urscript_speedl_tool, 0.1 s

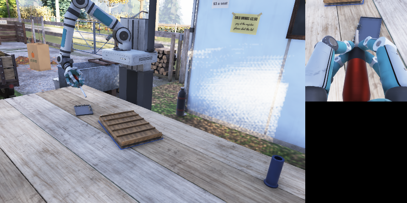R -456 408 1373, 58 49 -65, -63 77 2, 21, tips 0 -19 145, 18 -5 145, 11 15 145, -10 14 145, -16 -6 146. Base. Camera 1293, 2 34 94, 100 -5 0

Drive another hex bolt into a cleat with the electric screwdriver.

speedl(in_tool([-0.111, 0.072, -0.093, 0.09, 0.67, 1.27]), a=5)
rq_move(245)
set_thumb([0.000, 0.000, 0.000])
set_index([0.000, 0.000, 0.000])
set_middle([0.000, 0.010, 0.010])
set_ring([0.000, 0.000, 0.000])
set_little([0.000, 0.000, 0.000])
set_base([0.000, 0.000, 0.00])
